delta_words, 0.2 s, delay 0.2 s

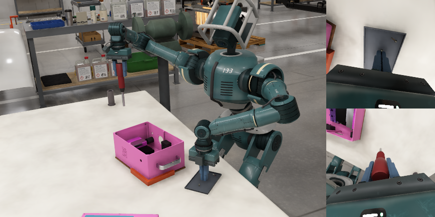R -226 505 1711, 0 100 -2, -94 1 35, 34. L 123 818 1277, 0 100 0, 84 0 -54, 2. Base. Camera 833, -2 38 93, 100 5 0

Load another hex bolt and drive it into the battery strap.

R up 1 close 34 L right 1 up 13 tipaway 0 close 2 B500500500
